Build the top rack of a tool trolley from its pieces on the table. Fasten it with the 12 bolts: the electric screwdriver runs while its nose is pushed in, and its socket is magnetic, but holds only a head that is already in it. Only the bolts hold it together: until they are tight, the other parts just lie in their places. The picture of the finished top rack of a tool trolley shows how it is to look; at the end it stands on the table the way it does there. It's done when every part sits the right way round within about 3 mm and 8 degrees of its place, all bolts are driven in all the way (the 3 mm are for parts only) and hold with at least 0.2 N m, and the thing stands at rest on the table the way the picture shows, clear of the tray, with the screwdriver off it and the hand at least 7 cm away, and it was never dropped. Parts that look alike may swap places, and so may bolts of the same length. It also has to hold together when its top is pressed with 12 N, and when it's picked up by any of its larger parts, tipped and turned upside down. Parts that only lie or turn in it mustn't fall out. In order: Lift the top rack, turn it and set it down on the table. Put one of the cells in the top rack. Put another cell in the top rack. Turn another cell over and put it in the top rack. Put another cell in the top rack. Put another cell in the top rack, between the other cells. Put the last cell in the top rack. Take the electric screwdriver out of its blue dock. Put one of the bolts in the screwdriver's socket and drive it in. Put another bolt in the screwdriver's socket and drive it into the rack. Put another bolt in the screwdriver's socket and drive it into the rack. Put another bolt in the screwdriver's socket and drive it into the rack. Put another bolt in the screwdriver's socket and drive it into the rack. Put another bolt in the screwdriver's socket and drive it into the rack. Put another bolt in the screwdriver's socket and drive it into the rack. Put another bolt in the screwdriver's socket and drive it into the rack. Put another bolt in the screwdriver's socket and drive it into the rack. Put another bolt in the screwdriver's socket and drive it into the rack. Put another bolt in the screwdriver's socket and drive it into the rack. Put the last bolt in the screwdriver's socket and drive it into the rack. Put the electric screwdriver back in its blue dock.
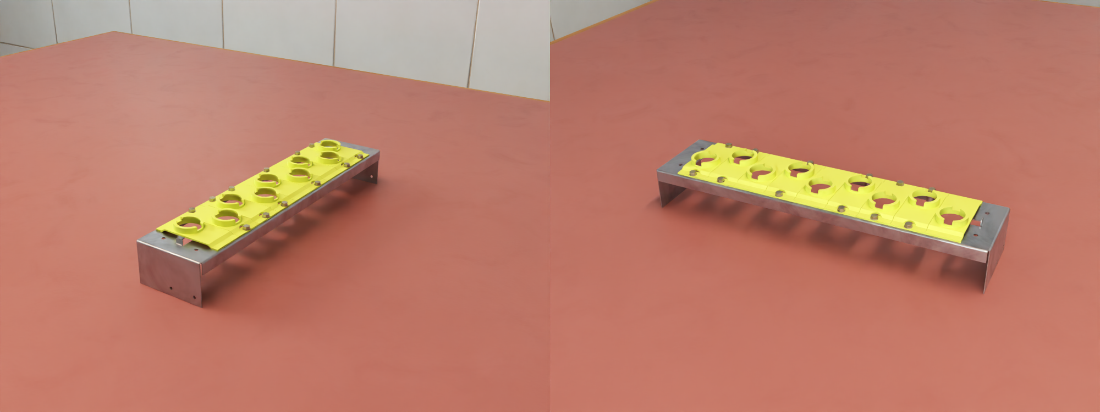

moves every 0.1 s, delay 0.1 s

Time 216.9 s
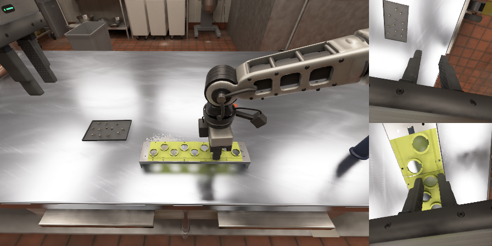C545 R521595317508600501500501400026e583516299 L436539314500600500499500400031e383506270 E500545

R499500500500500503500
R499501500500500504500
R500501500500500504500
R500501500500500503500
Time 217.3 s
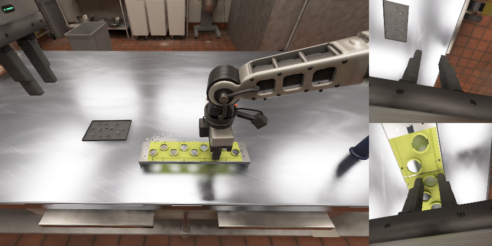C545 R521595317503600501500501400026e585517298 L436539314500600500499500400031e383506270 E500545

R500501500500500502500
hold
hold
hold
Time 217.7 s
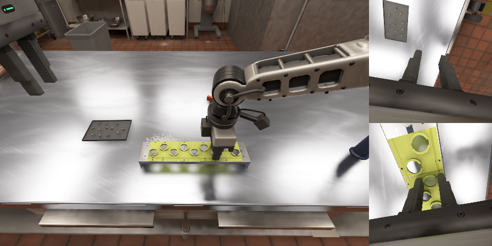C545 R521595317501600501500501400026e586517298 L436539314500600500499500400031e383506270 E500545

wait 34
R500500500
R500499500
hold
R500499500500500501514
R500500500500500501506
R500500500500500500495
R500496500
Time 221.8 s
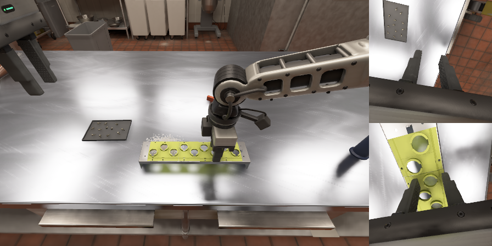C545 R521595317500600501500501400032e587517298 L436539314500600500499500400031e383506270 E500545

R500492500
R505487501
R512482502500500500504e511488492
R521479502
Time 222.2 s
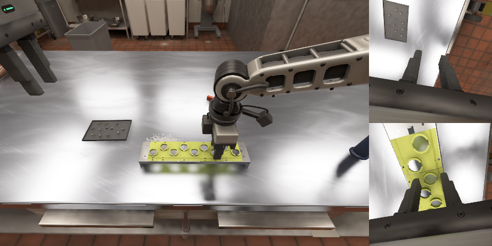C545 R522590317500600501500501400039e589514296 L436539314500600500499500400031e383505270 E500545

R530478502500500500503
R539478501
R544479502500500500504
R546480502
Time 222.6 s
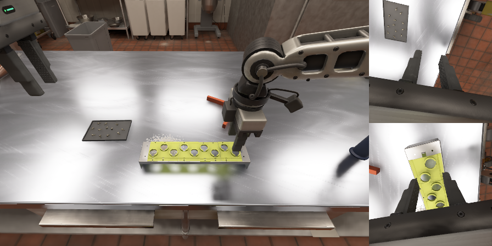C545 R535582317500600501500501400042e599511289 L436539314500600500499500400031e383506270 E500545

R546480503499500499504
R546481503e524498471
R545481504500500500503
R546481503
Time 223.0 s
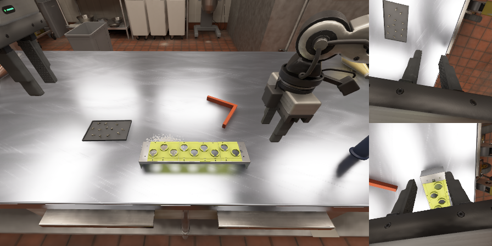C545 R558572319500600500500500400053e615511272 L436539314500600500499500400031e383506270 E500545

R546481503500500499504
R546481503
R546481503500500499504
R546481503
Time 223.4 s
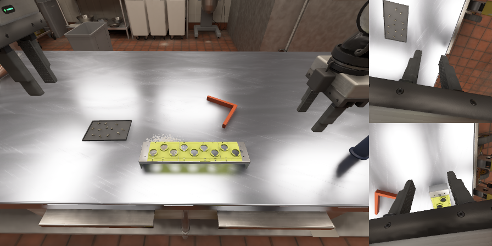C545 R576564320500600500500500400057e620513263 L436539314500600500499500400031e383506270 E500545

R545481503500500500503e507500484
R545481503
R546481503500500499504
R547481503
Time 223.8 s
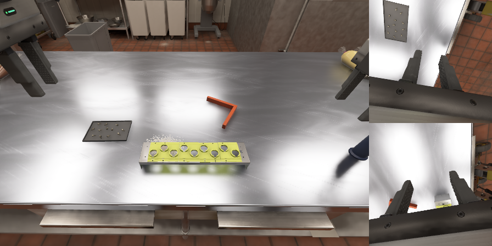C546 R598556321500600500500500400068e623516254 L435540314500600500499500400031e382506270 E500545

R546480503500501499503
R546480503
R545480504500500500500
R543482504
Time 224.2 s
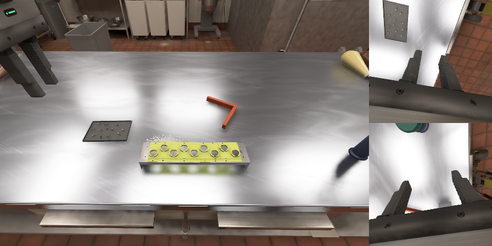C546 R616548321500600500499500400071e623516253 L435540314500600500499500400031e382506270 E500545

R539486504
R531491503
R522496503500500499505e496492505
R513500502
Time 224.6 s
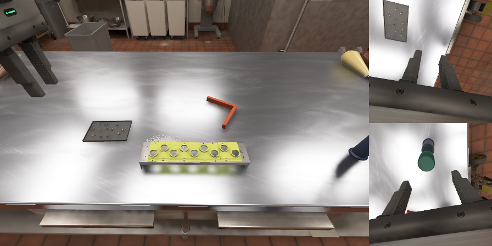C546 R634542323499600500499500400071e621512257 L435540314500600500499500400031e382506270 E500545

R506501501
R502502500500500499497
hold
hold
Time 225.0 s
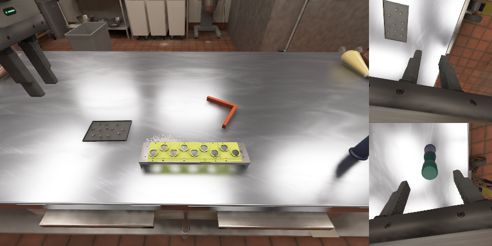C546 R636542323500600500499500400075e621512257 L435540314500600500499500400031e382506270 E500545

hold
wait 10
R500501500500500500495
R500504500
R500509500
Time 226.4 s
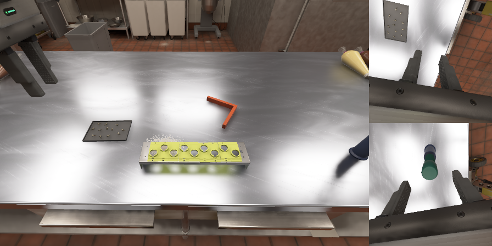C546 R636542323500600500499500400068e622512257 L435540314500600500499500400031e382506270 E500545

R499514500500500500495
R499519501
R500523501500500500495
R500525500
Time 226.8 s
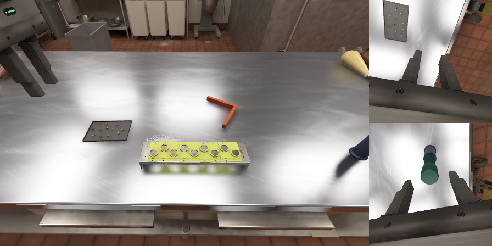C546 R636548323500600500499500400063e622514255 L435540314500600500499500400031e382506270 E500545

R500526499
R500526500
R500523500
R500518500
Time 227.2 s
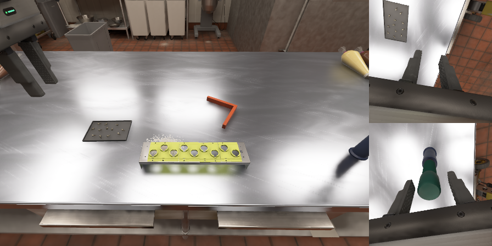C546 R636561323500600500499500400058e624519253 L435540314500600500499500400031e382506270 E500545

R500513500500500500503
R500508500
R500503500500500500496
hold
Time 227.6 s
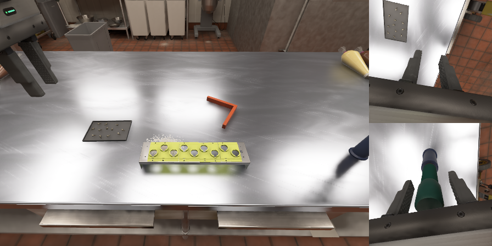C546 R636566323500600500499500400060e624520253 L435540314500600500499500400031e382506270 E500545

hold
hold
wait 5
R500500500500500500460
R500500500500500500460
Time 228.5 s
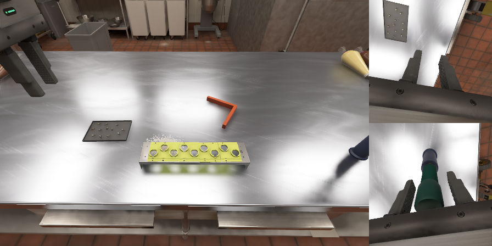C546 R636566323500600500499500400045e624520253 L435540314500600500499500400031e382506270 E500545

R500500500500500500460
R500500500500500500490
R500500500500500500490
R500500500500500500490
hold
R500496499
R500491499
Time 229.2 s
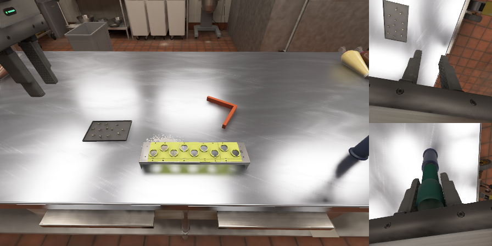C546 R636565323500600500499500400035e624520252 L435540314500600500499500400031e382506270 E500545

R500482500
R499474500
R499467500
R500463500
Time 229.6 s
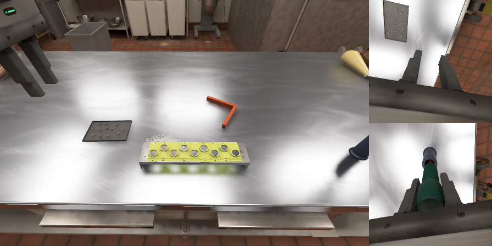C546 R636555323500600500499500400034e623517254 L435540314500600500499500400031e382506270 E500545

R500461501
R500462500e493482508
R500465500
R500470500
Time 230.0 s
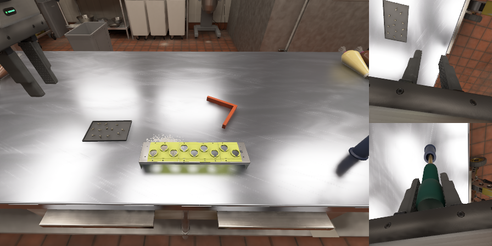C546 R636540323500600500499500400034e621512257 L435540314500600500499500400031e382506270 E500545

R499478500
R499485500
R500492500
R500497500
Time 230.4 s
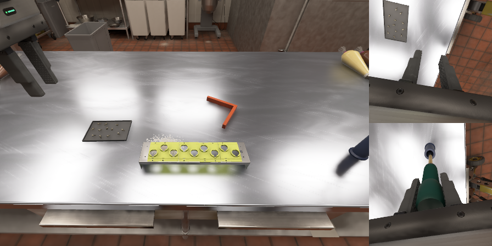C546 R636532323500600500499500400034e619507260 L435540314500600500499500400031e382506270 E500545

hold
hold
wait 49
R496499500500498500500 L499497500
R490499501500496500500 L499493500500500500525
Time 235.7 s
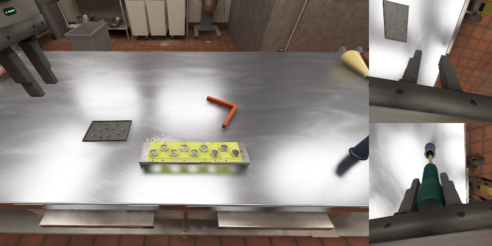C546 R636532323500600500499500400034e619507260 L435540314500600500499500400031e382506270 E500545

R479499503500493500500 L499491502500497500500
R469499504500489500500 L499492505500494500540
R460499505500486500500 L499501511500488500527
R453499506500483501500 L498512517500480500534
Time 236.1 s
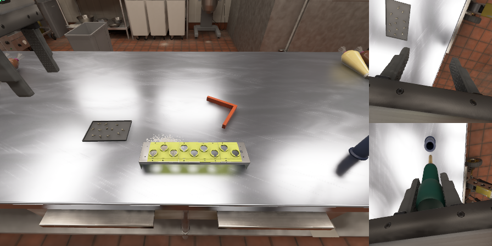C546 R625532325501600500513500401034e619508260 L435536315500600500506500400083e383505271 E500545

R450500507500482500500 L497525523500473500500
R449500507500481500500e493493508 L496536527500469500500
R449500507500481501500 L496542529500466500500
R449499507500482501500 L497543529500465500500e506509512
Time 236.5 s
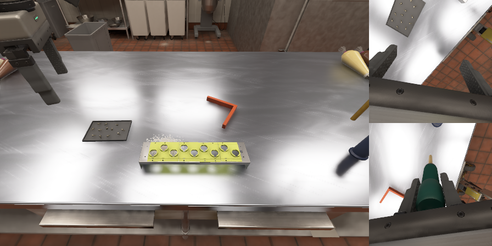C546 R606532327501600500537500407034e617506262 L434546324500600500541500409109e384507274 E500545

R449500508500482500500 L497543529501465500500
R449499507500482500500 L496544529501466500500
R449499507500482501500 L497544529501466500500
R449499507500481501500e481489519 L497543530501465500500
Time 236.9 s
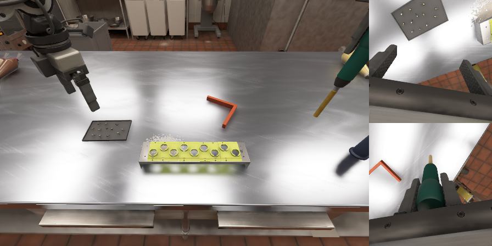C545 R581532331500600500564500423034e611502272 L433567339500600499586500448109e390513283 E500545

R449499507500481500500 L497539528501468500500
R449499506501482500500 L497534524500472500500
R450500506501482500500 L498525518501479500500
R450500506500482500500 L499516512501487500500
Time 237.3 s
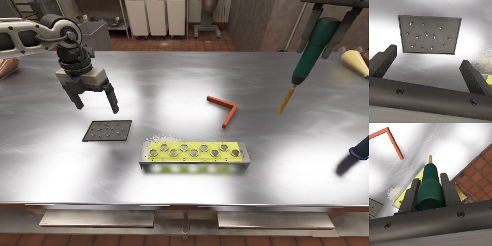C546 R560532334500600501581500442034e603499279 L431583349500600499599500488109e394519288 E500545

R449500506500482500500 L499509507501493500500
R450500507500481500500e466493519
R450499507500481501500 L500500500
R450499507501482501500
